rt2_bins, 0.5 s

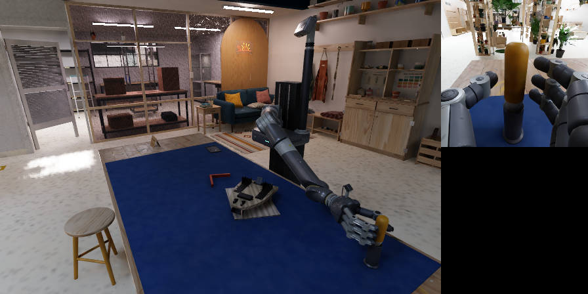R 339 865 144, 11 99 -3, 99 -11 -3, 55, tips 0 -40 176, 30 38 178, 0 38 178, -30 38 178. Base. Camera 1134 1188 690, -47 -82 -33, -86 50 -2

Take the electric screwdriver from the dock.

0 128 128 128 128 128 128 186 128 127 129 128 124 128 128 124 128 128 124 128 128 128 128
